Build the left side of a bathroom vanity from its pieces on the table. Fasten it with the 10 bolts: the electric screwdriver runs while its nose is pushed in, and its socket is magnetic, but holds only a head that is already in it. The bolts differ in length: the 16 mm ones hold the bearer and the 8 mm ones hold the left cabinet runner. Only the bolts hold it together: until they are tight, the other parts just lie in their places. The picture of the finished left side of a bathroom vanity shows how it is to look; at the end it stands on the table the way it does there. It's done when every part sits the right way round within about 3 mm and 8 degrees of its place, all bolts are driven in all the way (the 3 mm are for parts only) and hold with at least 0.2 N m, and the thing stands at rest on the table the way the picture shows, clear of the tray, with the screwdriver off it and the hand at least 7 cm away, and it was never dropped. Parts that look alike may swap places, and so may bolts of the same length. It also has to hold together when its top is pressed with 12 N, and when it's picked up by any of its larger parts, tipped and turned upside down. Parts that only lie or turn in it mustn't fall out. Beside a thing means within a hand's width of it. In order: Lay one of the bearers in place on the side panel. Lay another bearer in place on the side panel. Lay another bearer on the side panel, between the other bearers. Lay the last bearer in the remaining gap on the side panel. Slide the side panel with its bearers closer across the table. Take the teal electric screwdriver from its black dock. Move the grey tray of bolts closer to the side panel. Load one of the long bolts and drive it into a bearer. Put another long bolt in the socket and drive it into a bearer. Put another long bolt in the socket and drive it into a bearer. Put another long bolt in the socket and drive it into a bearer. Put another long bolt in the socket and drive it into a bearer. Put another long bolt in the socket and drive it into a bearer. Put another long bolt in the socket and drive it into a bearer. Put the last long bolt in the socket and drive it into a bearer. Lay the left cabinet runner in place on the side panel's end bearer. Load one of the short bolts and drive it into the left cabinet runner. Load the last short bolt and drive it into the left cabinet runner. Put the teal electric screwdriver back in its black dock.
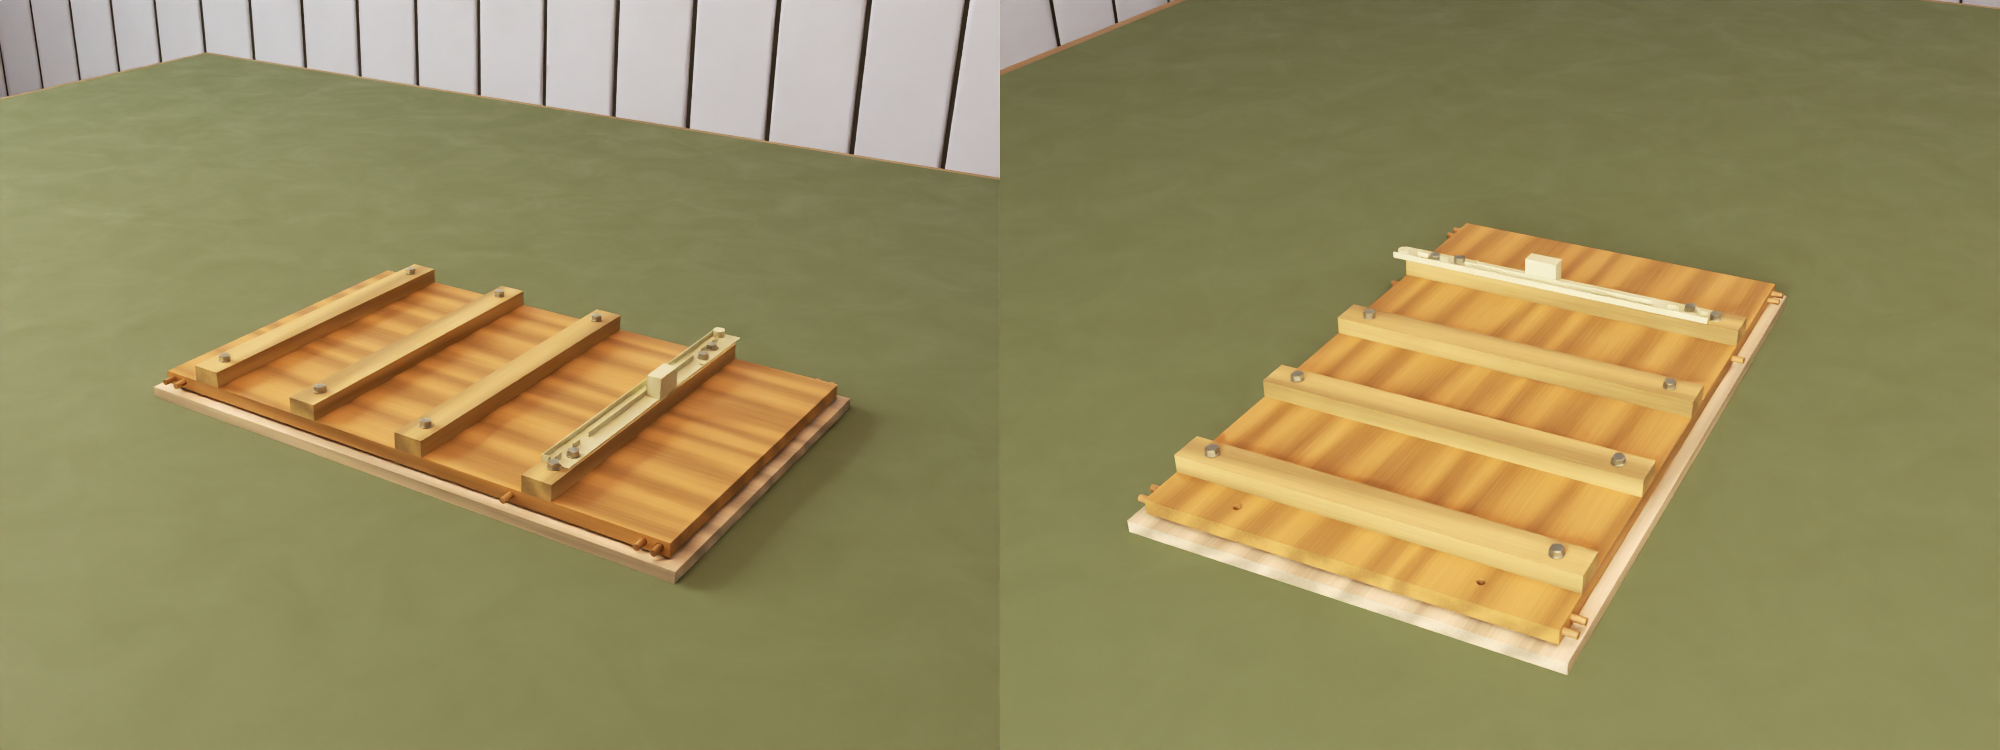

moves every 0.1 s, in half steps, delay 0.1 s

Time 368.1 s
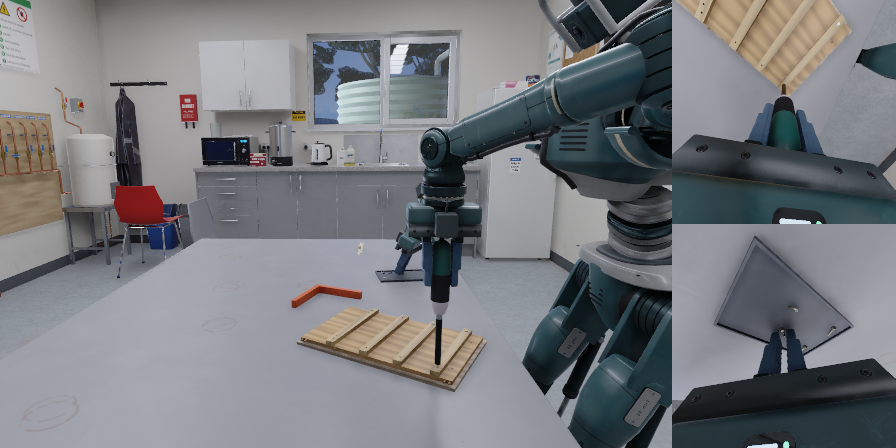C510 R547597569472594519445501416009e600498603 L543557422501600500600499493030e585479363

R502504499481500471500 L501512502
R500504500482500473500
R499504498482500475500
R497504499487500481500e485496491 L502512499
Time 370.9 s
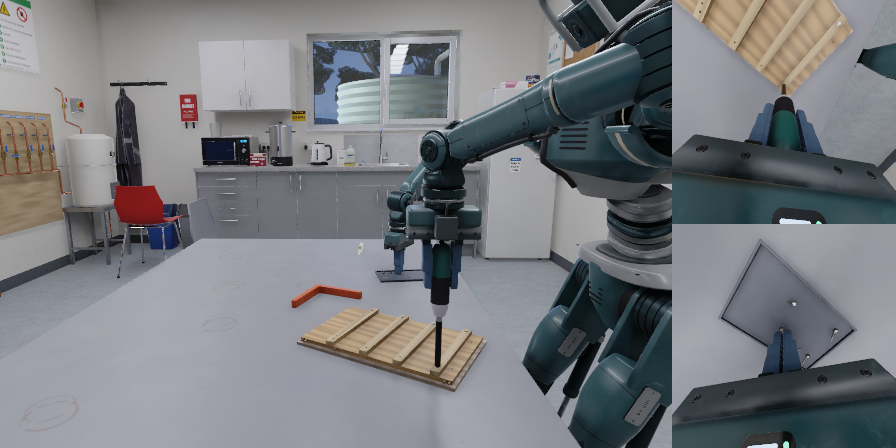C510 R547598569499600500445500417002e596496601 L543558422501600500600499493030e584478363

L502512499
hold
L500512500
hold
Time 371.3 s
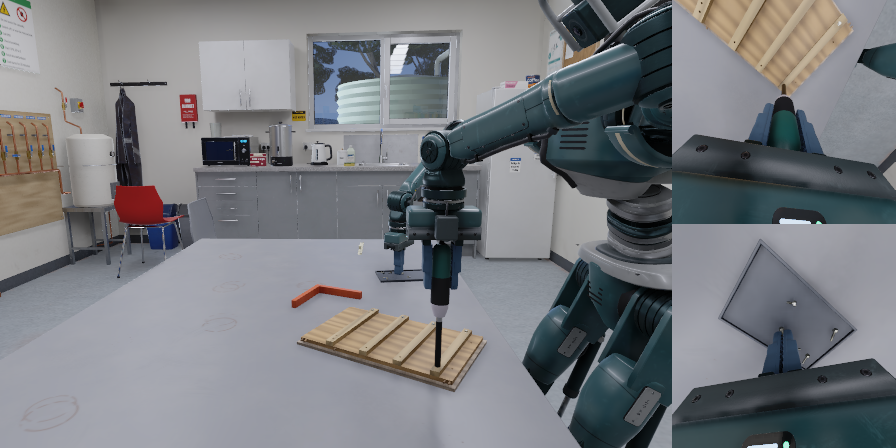C510 R547598569499600500445500417002e596496601 L543558422500600500600500493030e584478363

L500512500
L500512500
hold
L500512500
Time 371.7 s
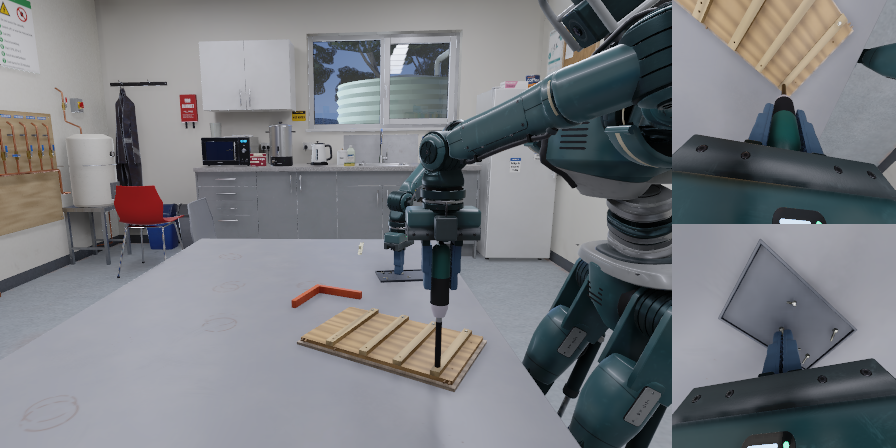C510 R547598569499600500445500417002e596496601 L543558422501600500600499493030e584479363

hold
hold
hold
hold
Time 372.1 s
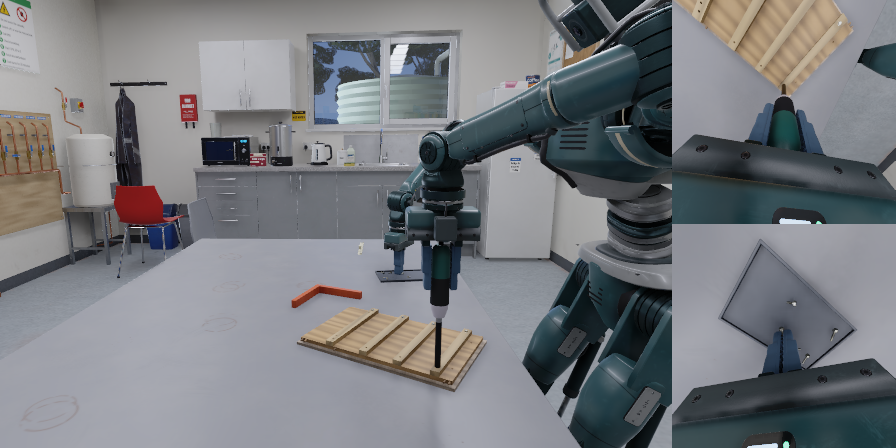C510 R547598569499600500445500417002e596496601 L543558422501600500600499493030e584479364

L502510499
hold
hold
hold
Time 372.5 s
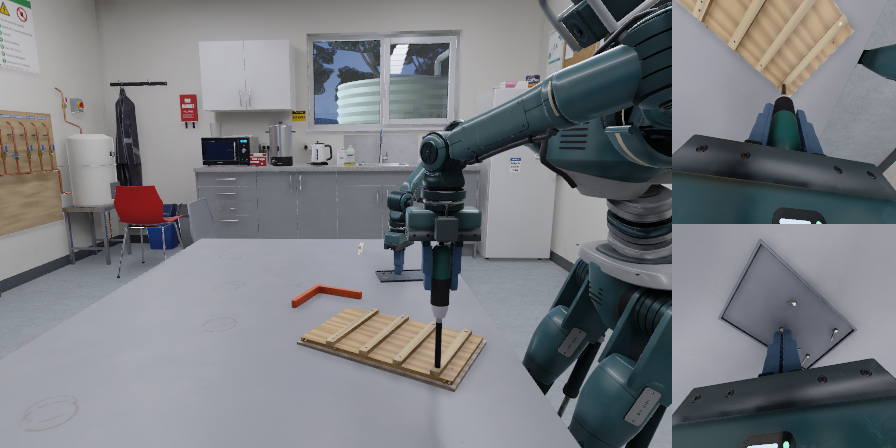C510 R547598569499600500445500417002e596496601 L543558422501600500600499494030e584479363

L500510500
hold
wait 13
R500496500 L502506499
R499488498 L502502499
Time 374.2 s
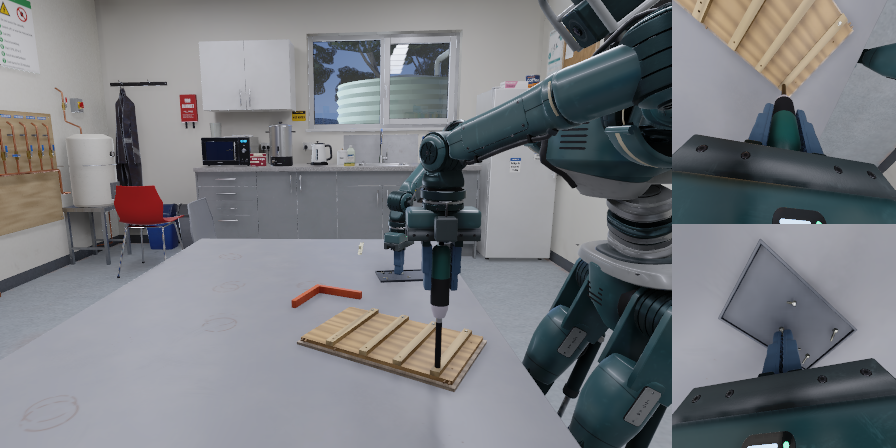C510 R547597569500600500445500417002e596496601 L543558422501600500600499493030e585479363

R497470497 L502498499
R497452493 L500496500
R496450476496504500500 L500498489508500499500
R492460453492510501500 L497500473521500497500
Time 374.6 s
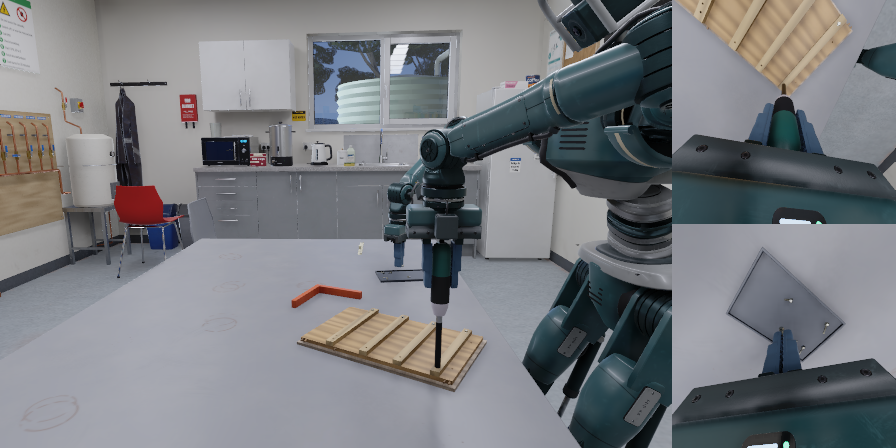C510 R546589566499600499444499417002e598492603 L543557421501600502600499493030e586479362

R487472431487516501500 L496502460531500497500
R483482411485518500500 L497504458536500497500
R483488402483518501500 L497506458536500497500
R483486402483520501500 L496508460536500497500
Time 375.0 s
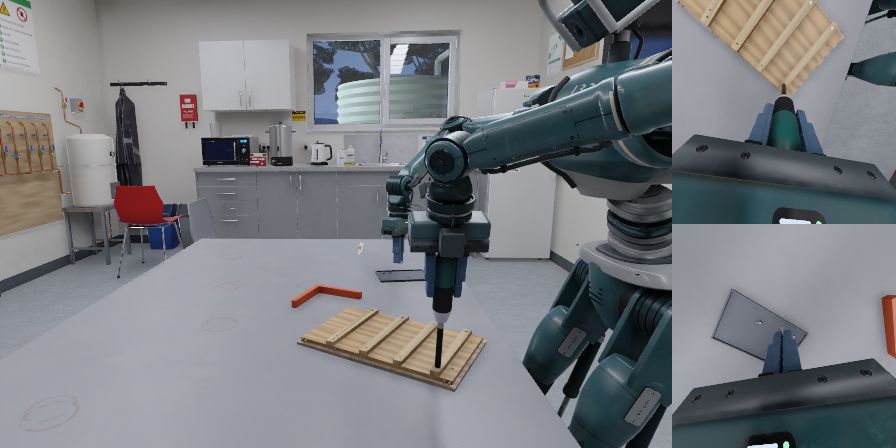C510 R543584548498599489434490426002e593493599 L542558412503596528600499493030e599484353

R483484402482520499500 L495508463532500499500
R481482401481520497500 L495506469527500501500
R483484401479520498500e463504466 L497504473522500501500
R485488402481520497500 L499504474522500499500e515508494
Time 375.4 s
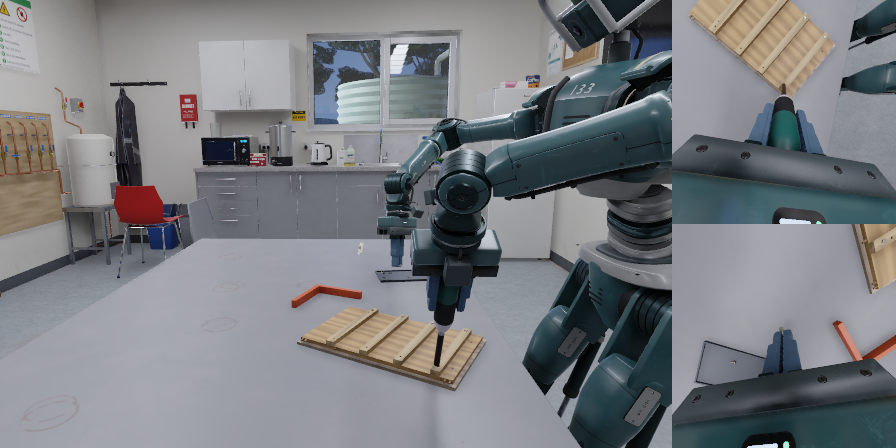C510 R540581527497597476423482439002e585494592 L541560405504587548600500493030e605488351

R487486401481518497500 L498498486519500498500
R486484399481518497500 L493486505511500500500
R486484399481520497500 L487470525508500499500
R485482402481518495500 L478450540510500498500
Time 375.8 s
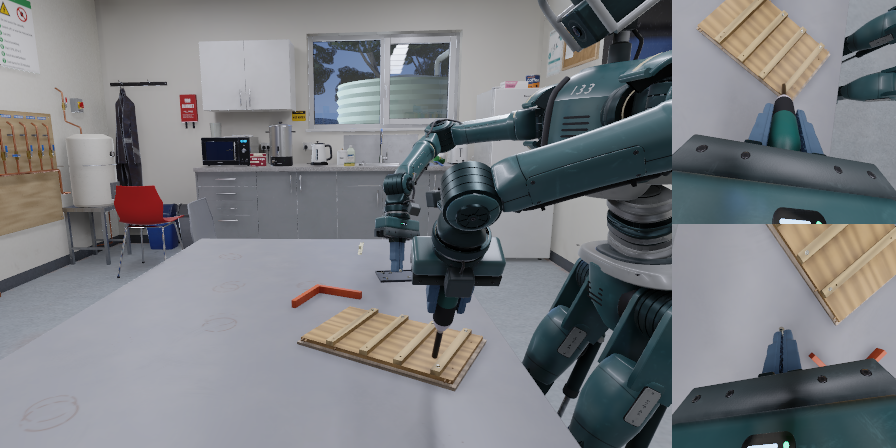C510 R537577505495593463414477454002e577497583 L539557406504582557600500493030e605488351

R484482404482518495500 L469442549514500498500
R483482407482518495500 L462442554515500500500
R480482406480518494500 L461442556515500500500
R481484403480518494500 L467442558515500500500
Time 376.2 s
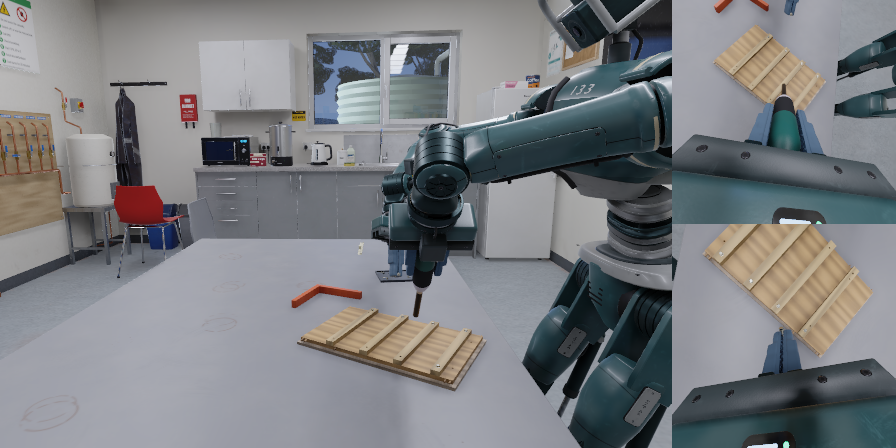C510 R533573484494587452408476469002e571500572 L532544417505575566600500492030e598486354

R483484402482516493500 L476454554513500499500e470486517
R484484404483516492500 L484474544510500498500
R487486421486514493500 L491492530506500499500
R492490447489510496500 L495502519
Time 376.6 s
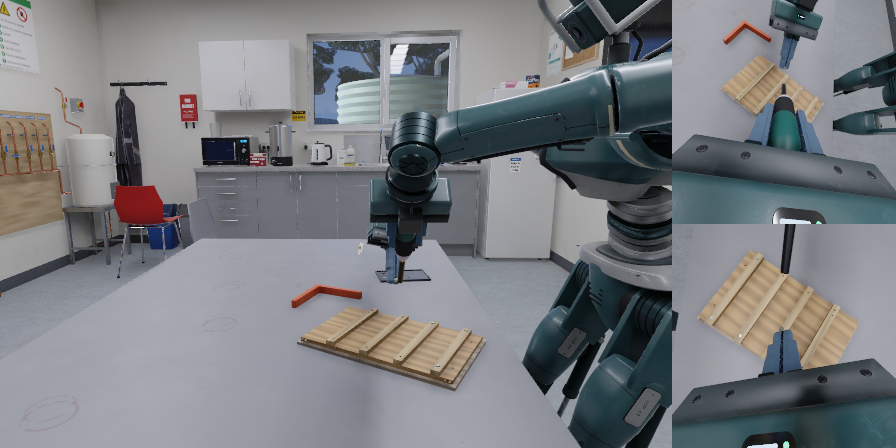C510 R530570463493581442404479483002e567504559 L528538426506570571600499492030e592484357

R497494473493504499500 L500504511
hold
R500500500
hold
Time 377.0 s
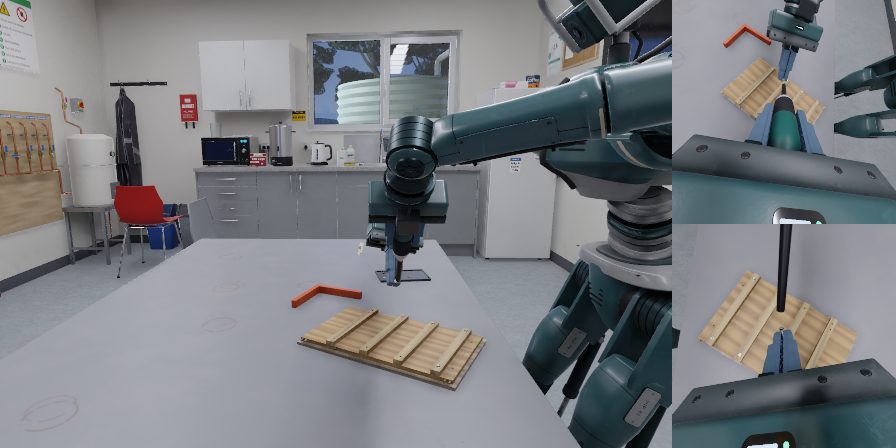C510 R529569460492579440403479485002e567505558 L528539428506570571600500492030e592485357

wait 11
L499500503
L497500508
L496500515
L495502519
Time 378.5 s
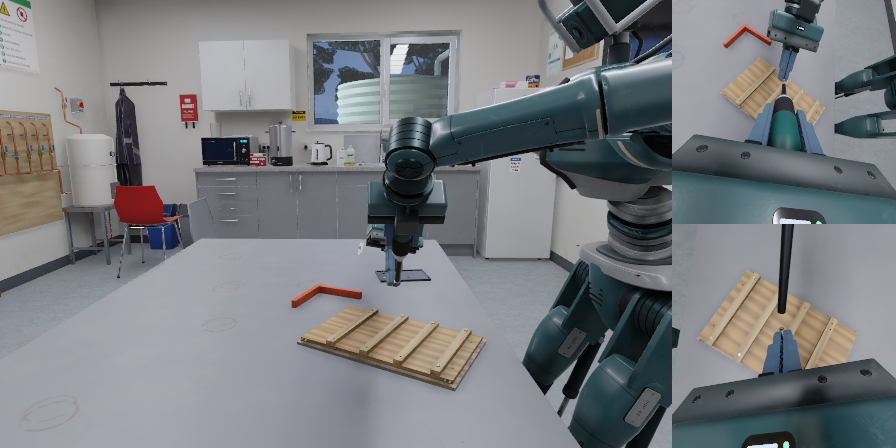C510 R529569460492579440403479485002e567505558 L527539430506570571600499492030e591485358

L497504519
L499504512
L501504506
L500504504
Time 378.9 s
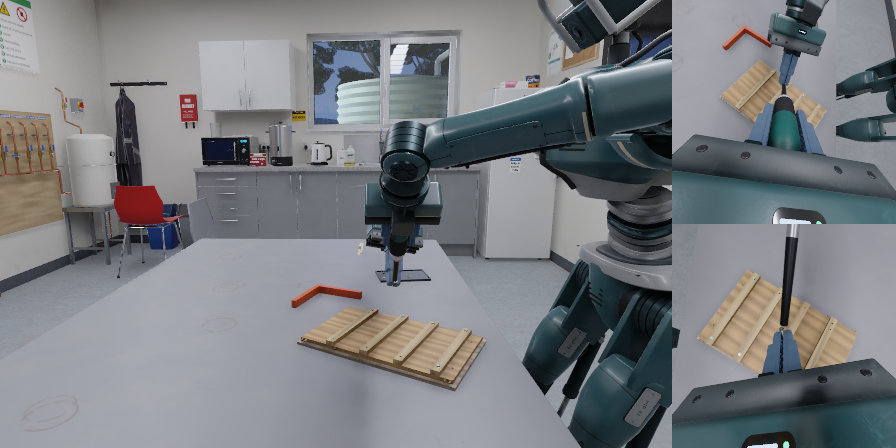C510 R529569460492579440403479485002e567505558 L527540432506570571600500492030e589485359

L502504504
L502502504
L503502503
R500496500 L503502503
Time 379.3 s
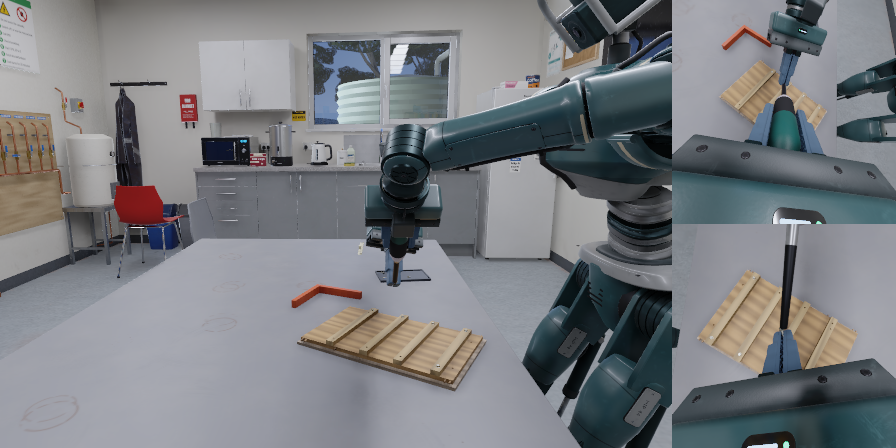C510 R529570460492580440403479485002e567505558 L527541433506570571600500492030e589485359

L505502502
L505502502
R501498497498504496500 L505502502
R502498499498514486500 L503502503
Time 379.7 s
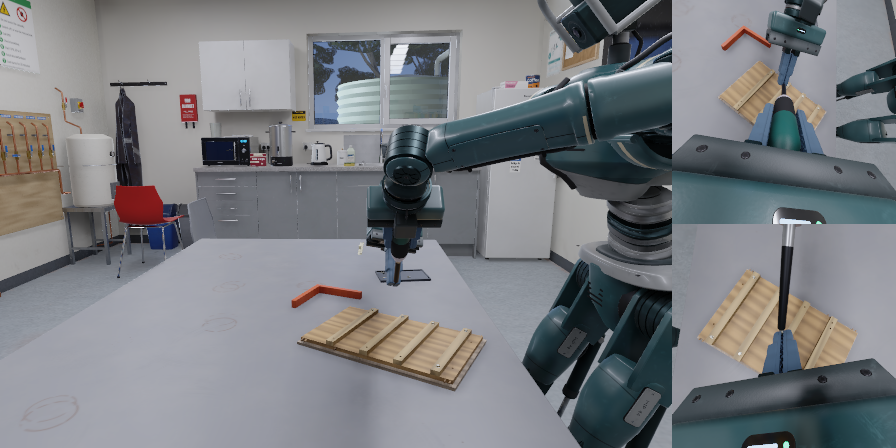C510 R529569460492580440403480486002e567505558 L528541433505570571600500493030e590485359

R504496498497524477500e498492496
R504496498497528473500
R503496497496526476500 L502502504
L501506506
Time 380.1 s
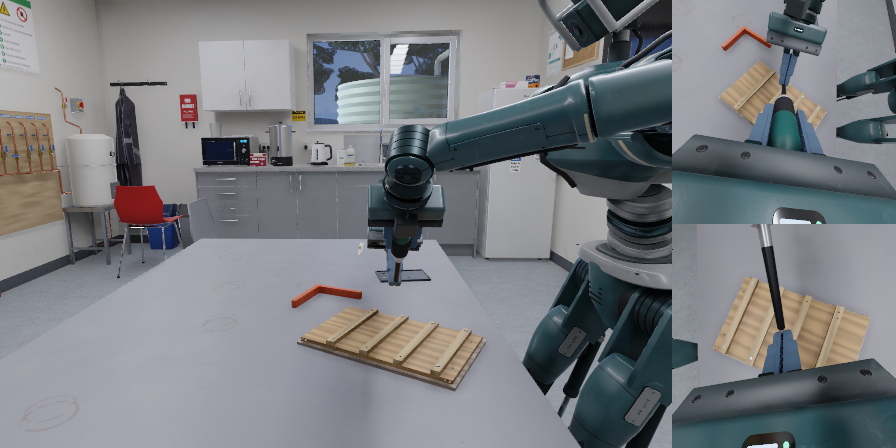C510 R530570460496580440400498504002e567504557 L528541433505570571600500493030e590485359

R500496496498504496500 L501508508
L502508510
L502508510
L503508512
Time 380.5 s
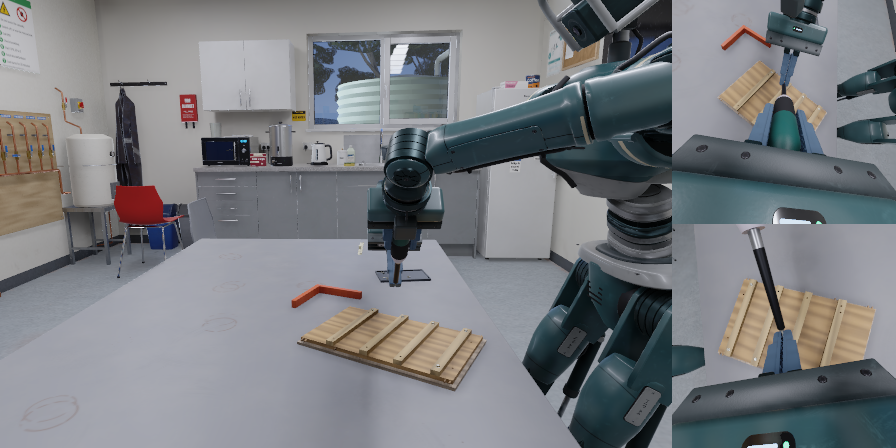C510 R530570461496581441400500506001e567504557 L528542434505570571600500493030e589485359

L502508510
L502502504
L502498499
L501496497
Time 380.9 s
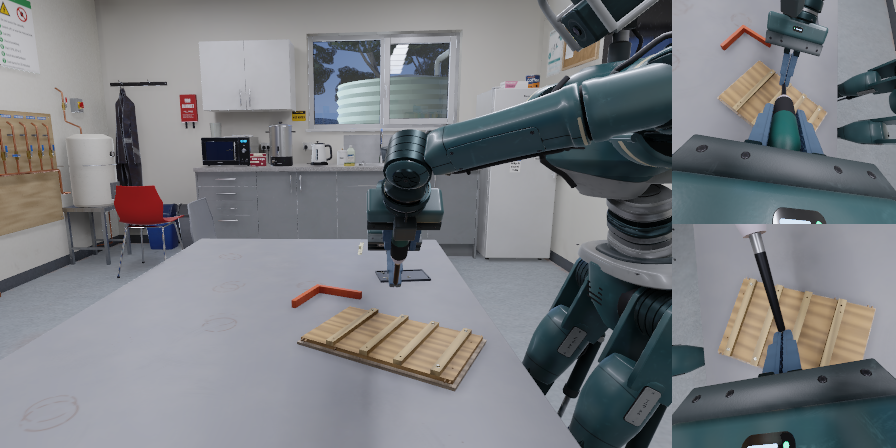C510 R530570461496581441400500506002e567504557 L528542434505570571600500493030e589485359

L502496499
hold
hold
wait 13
R501496497498500501514
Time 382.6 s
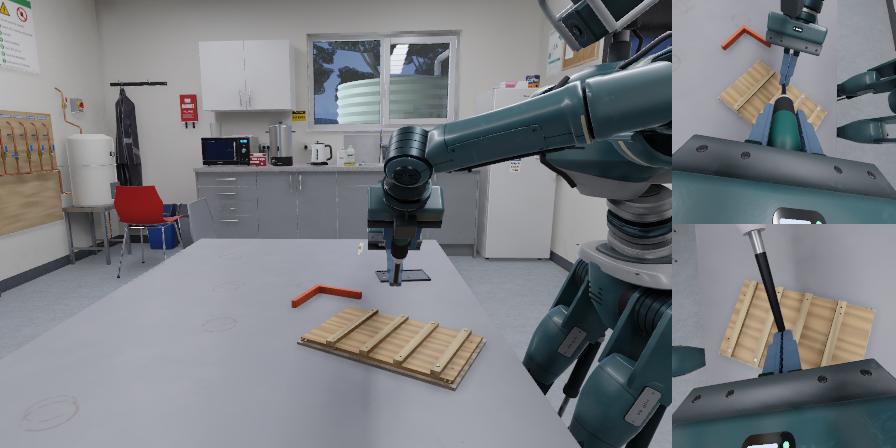C510 R530570460496580440400500506002e567504557 L528542434505570571600500493030e589485359

R500498496498500501511
hold
hold
hold
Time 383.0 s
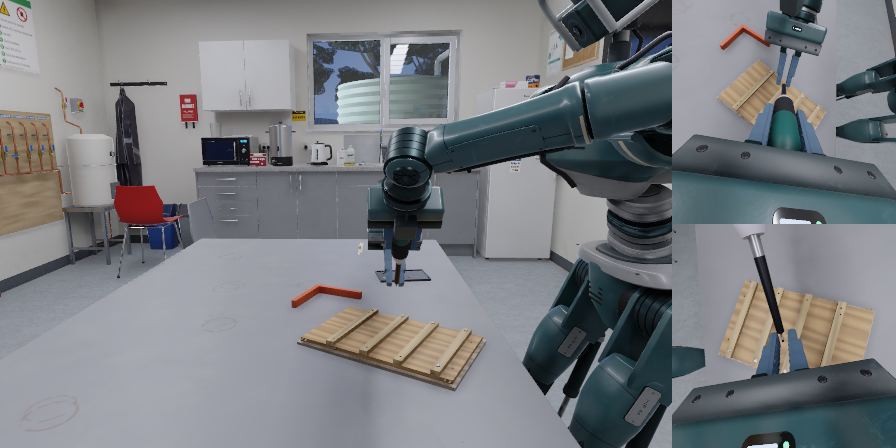C510 R530569460496580440400500506013e567504557 L528542434506570571600499492030e589485359

hold
L500498500
L499494494
L501486487
R501500502 L499478478498500501500
L498474475494500501500
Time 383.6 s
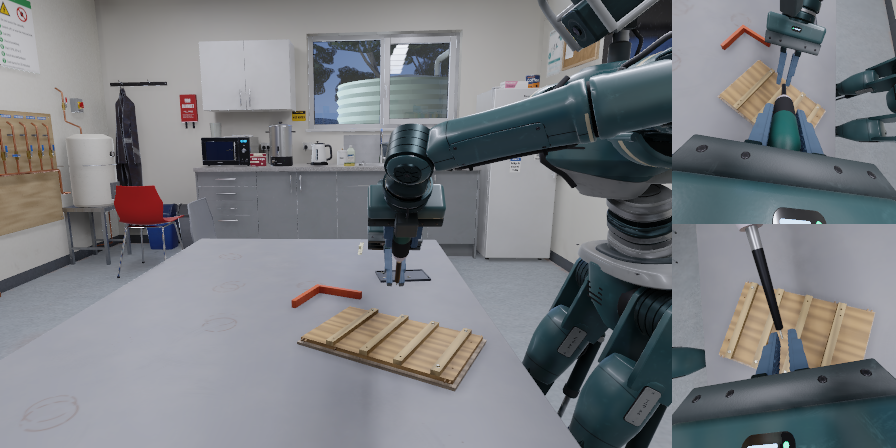C510 R530569460496580440400500506013e567504557 L528540431506571570600500492030e591485358

R502500510 L497480479486500502500
R503502521 L500492489472500501500
R504502540 L502504499460500502500
R503502557 L500510504453500503500
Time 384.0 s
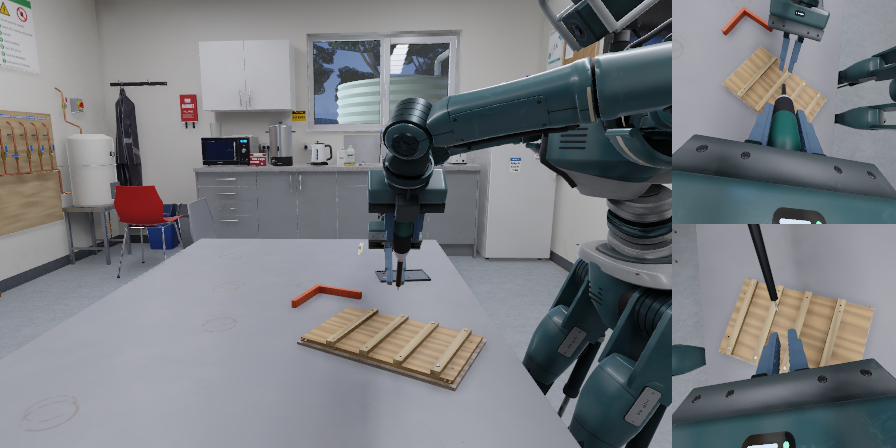C510 R531569464496580440400499506013e568504561 L528538428505584555600499492030e589480360

R504500568 L500510504453500503500e466458532
R504498575 L502508504451500504500
R504498564 L503508501451500504500
R504500544 L501510502456500504500
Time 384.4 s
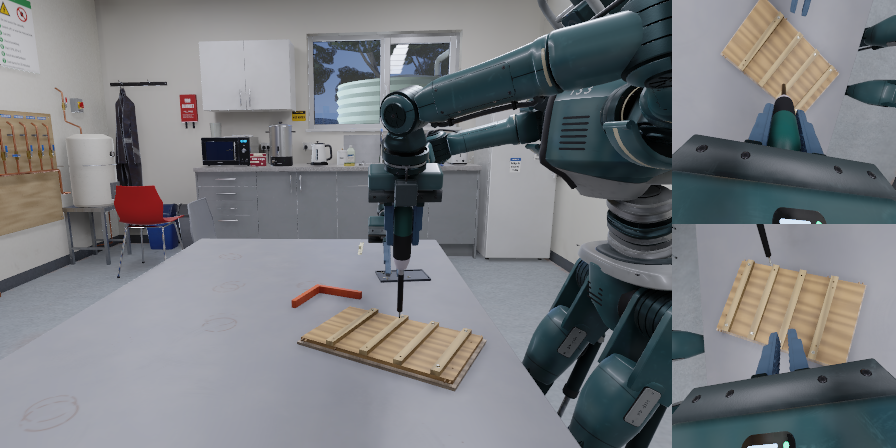C510 R532569479496580440400499506013e573504573 L528541429502598520600499493030e581471368

R503500523 L500518500467500504500
R500500509 L502528499477500502500
L502528499487500501500
R500500500 L500522500496500500500
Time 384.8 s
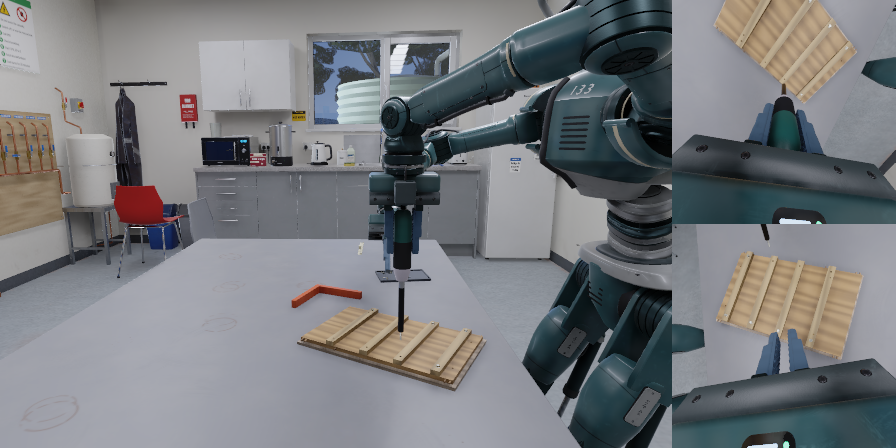C510 R532569482496580440400500506013e574504575 L528546429500600501600500493030e576469374

L499512503
L498504501
L500500500
hold
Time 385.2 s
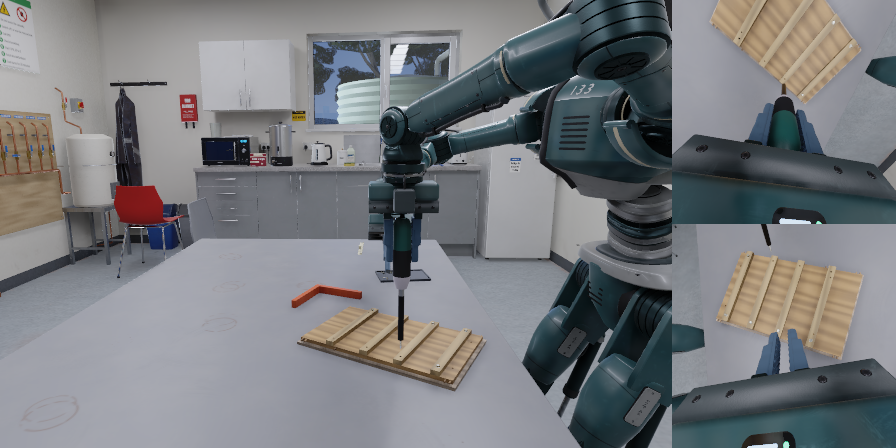C510 R532569482496580440400500506013e574504576 L528548429501600501600499493030e575470374

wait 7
L502502504
L501506506
L502512510
L502516510
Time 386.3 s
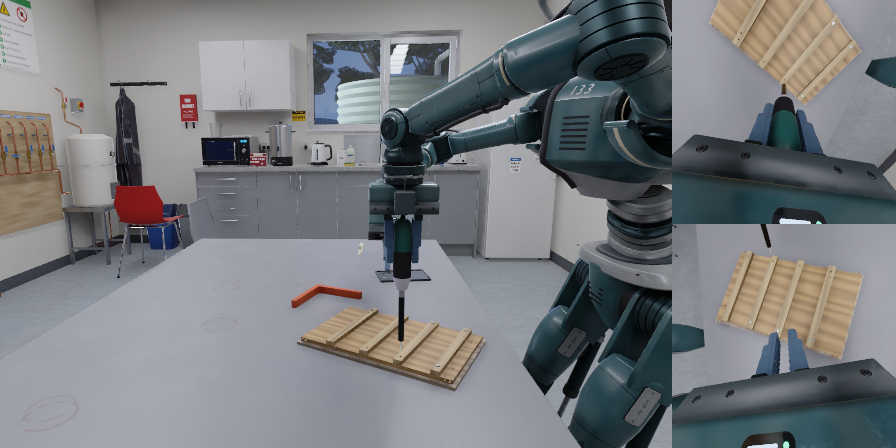C510 R532569482496580440400500506013e574504576 L528549430501600501600499493030e575470375

L503512507
L502504504
L502502504
L501504502
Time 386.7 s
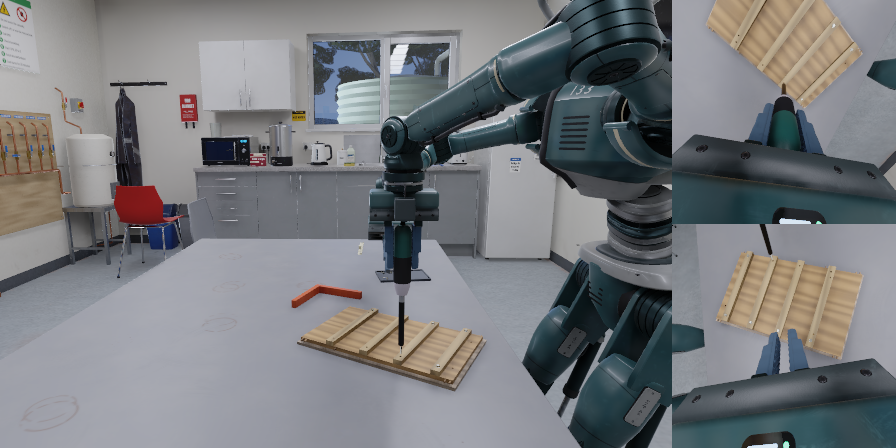C510 R532569482496580440400500506013e574504575 L529552431501600501600499493030e574471376

L500504500
hold
L498500501
L496500502
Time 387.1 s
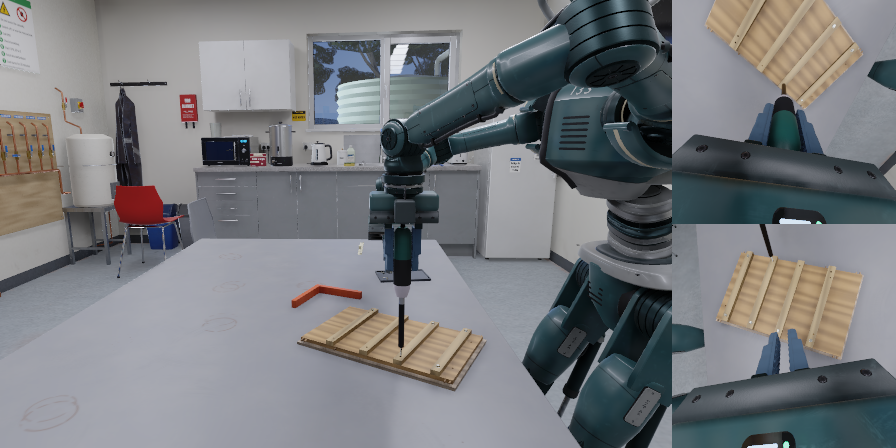C510 R532569482496580440400500506013e574504575 L529553431501600501600499493030e573472376

L501500502
L504498500e501492502
L503498497
L498500496
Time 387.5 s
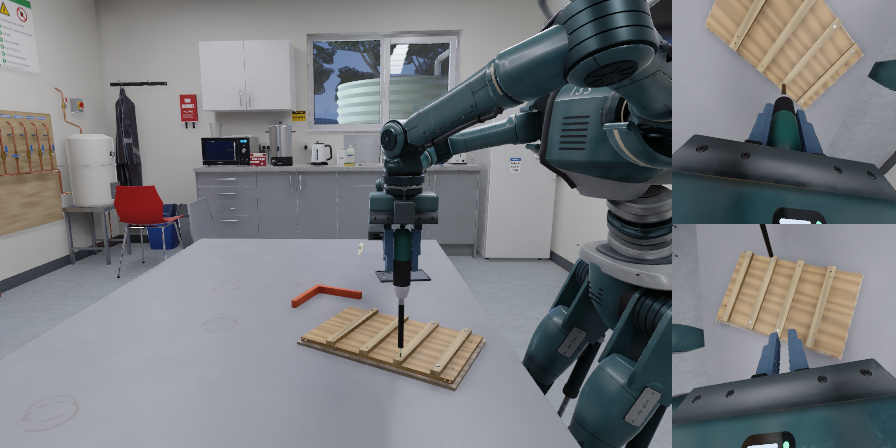C510 R532569482496580440400500506013e574504575 L529553431501600501600499493030e573471376

L496500500
L495498504
L501500502
L506500499
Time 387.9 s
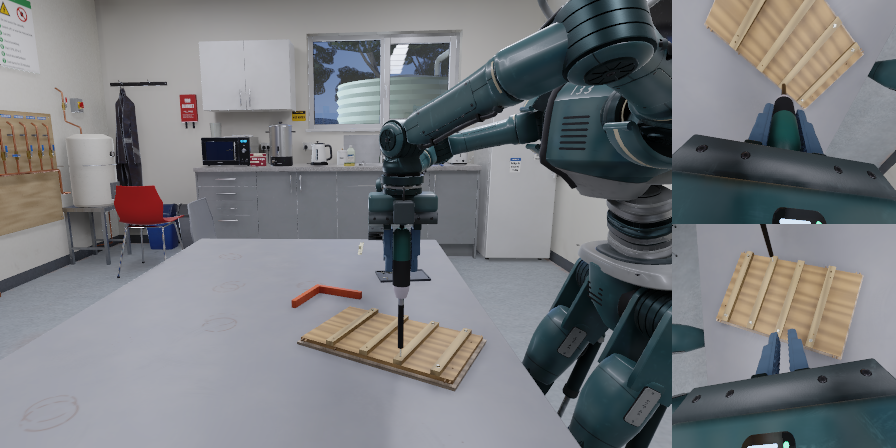C510 R532569482496580440400500506013e574504575 L528553431501600501600499493030e573471377

L503500497
L497500497
L496500502
L500500504
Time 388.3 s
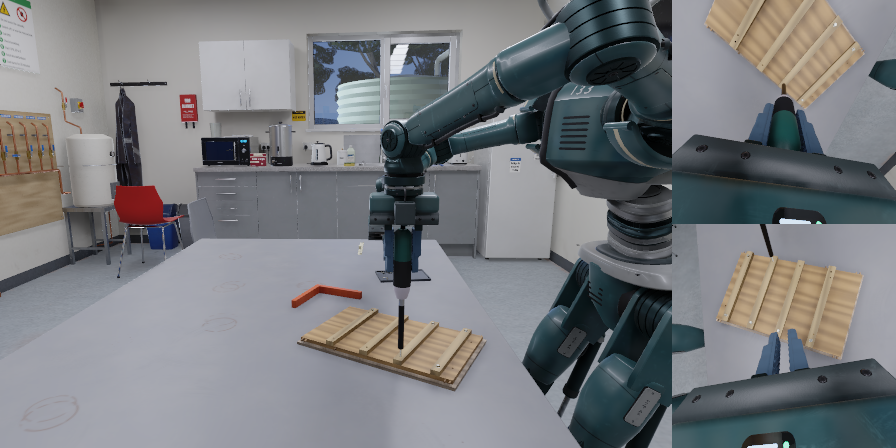C510 R532569482496580440400500506013e574504575 L528553431501600501600499493030e573471376

hold
L502500499
L501502497
hold
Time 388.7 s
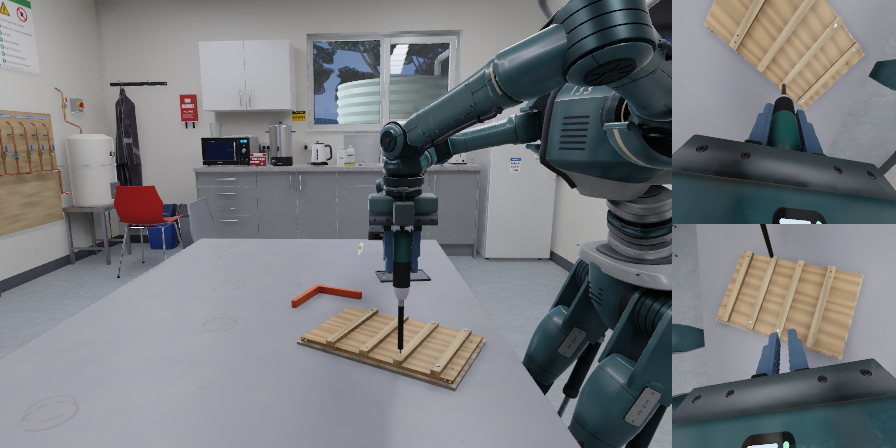C510 R532569482496580440400500506013e574504576 L528554431501600501600499493030e573471376

hold
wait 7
L502502499
L502506499
L503506501
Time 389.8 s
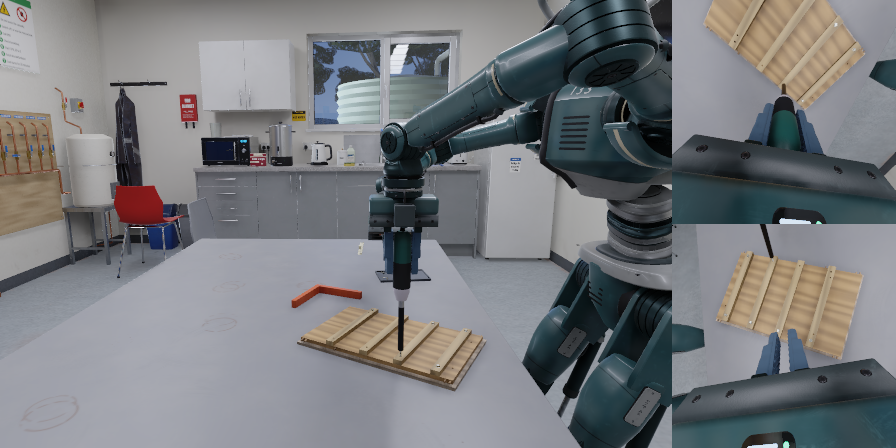C510 R532569482496580440400500506013e574504576 L528555431501600501600499493030e573472376

hold
L500500500
L497500499
L497502499
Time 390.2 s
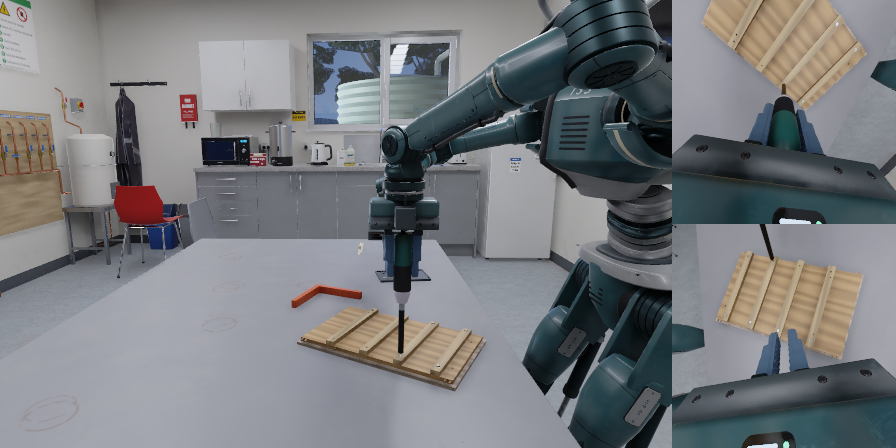C510 R532569482496580440400500506013e574504576 L529556431501600501600499493030e573472376

L499502503
hold
L503504503
L502506499
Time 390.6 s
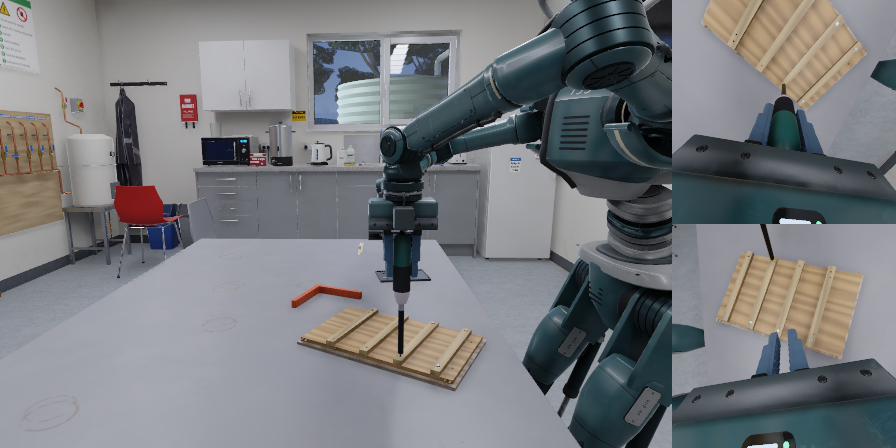C510 R532569482496580440400500506013e574504575 L528556431501600500600499493030e573472377

L501510497
L499512498
L500512500
L500512500
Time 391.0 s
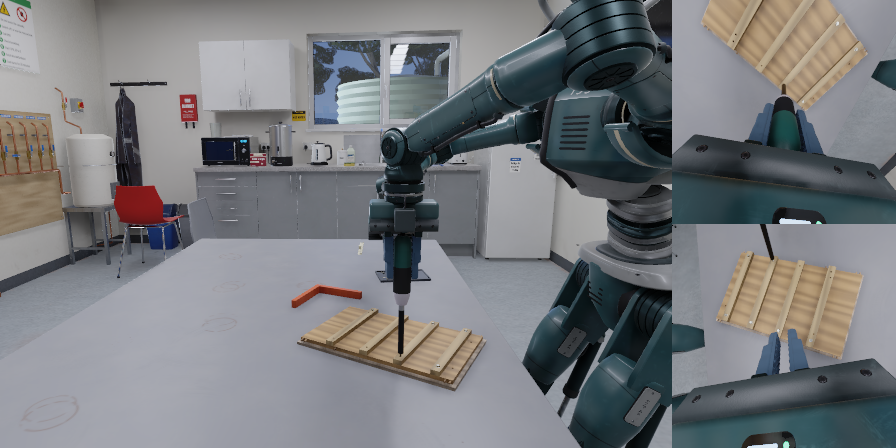C510 R532569482496580440400499506013e574504575 L528556431501600501600499493030e573472377

hold
L500510500
L500512500
hold
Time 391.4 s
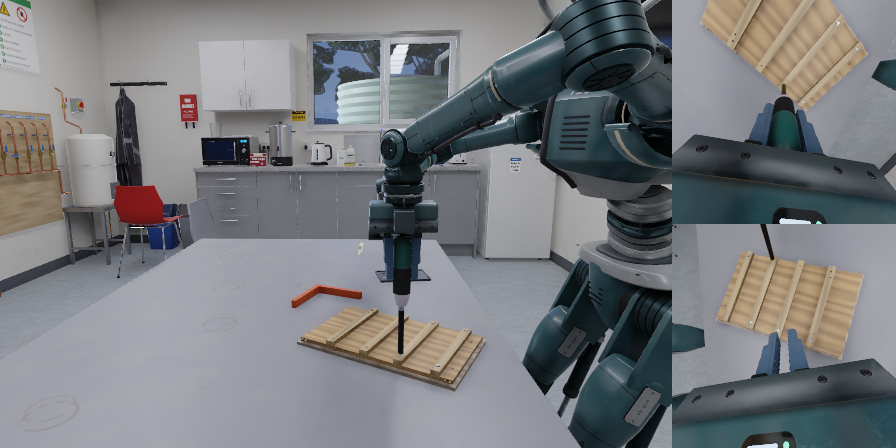C510 R532569482496580440400499506013e574504575 L528557431501600500600499493030e572473377

hold
hold
hold
hold
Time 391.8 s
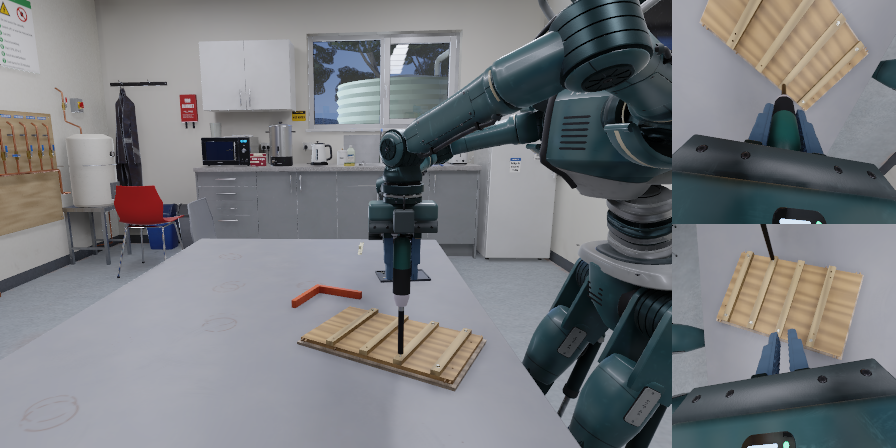C510 R532569482496580440400499506013e574504575 L528557431501600500600499493030e572473377

hold
hold
L502512499
hold
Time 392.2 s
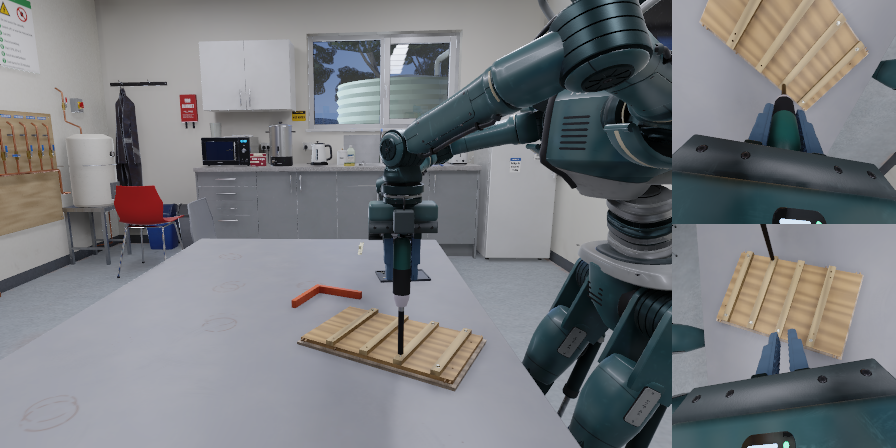C510 R532569482496580440400499506013e574504575 L528557431501600500600499493030e572473377

hold
L500512500
L501512502
hold
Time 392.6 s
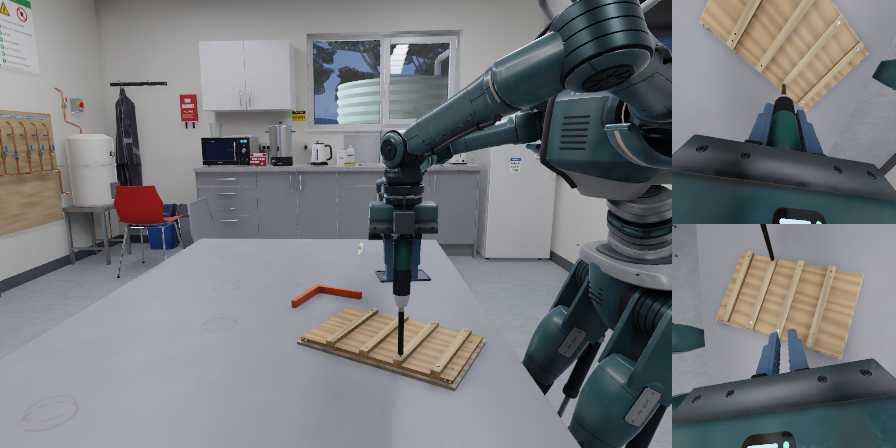C510 R532569482496580440400499506013e574504575 L528557431501600500600499493030e572473377

hold
hold
L500510500
L499512498
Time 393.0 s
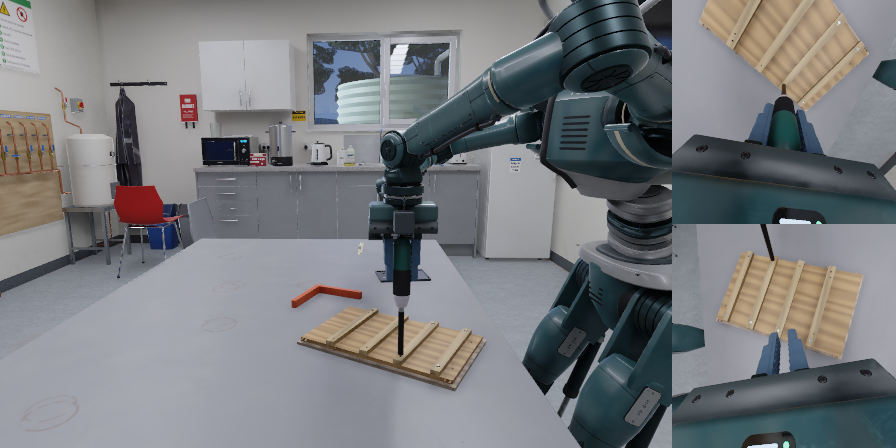C510 R532569482496580440400499506013e574504575 L528557431501600500600499493030e572473377

hold
hold
hold
hold
